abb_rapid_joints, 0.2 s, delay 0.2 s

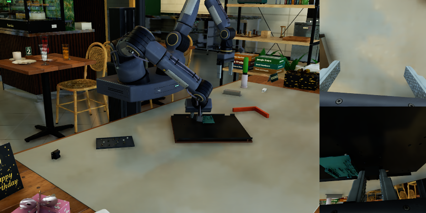R joints 26 68 31 86 -19 64 60, 414 -92 46, -49 52 -71, -72 -69 0, 22. L joints 8 11 -17 130 -27 35 -2, 301 331 153, 0 0 -100, 1 -100 0, 110. Torso joints 532. Base. Camera 1260 -1289 546, -63 71 -30, 75 67 1
T_ROB_R: MoveAbsJ [26.0,67.5,31.0,86.0,-18.6,64.4,60.2], vmax, fine, tool0;
T_ROB_R: g_MoveTo 21.9;
T_ROB_L: MoveAbsJ [7.5,10.5,-17.2,129.7,-27.2,34.9,-2.5], vmax, fine, tool0;
T_ROB_L: g_MoveTo 110.0;
Set_torso [532.1];
Set_base [0.0,0.0,0.0];

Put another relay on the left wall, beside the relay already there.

T_ROB_R: MoveAbsJ [26.4,67.6,32.1,86.3,-19.5,64.4,61.1], vmax, fine, tool0;
T_ROB_R: g_MoveTo 0.0;
T_ROB_L: MoveAbsJ [7.5,10.1,-16.9,129.4,-26.7,35.8,-3.3], vmax, fine, tool0;
Set_torso [529.1];
Set_base [0.1,-0.2,0.0];
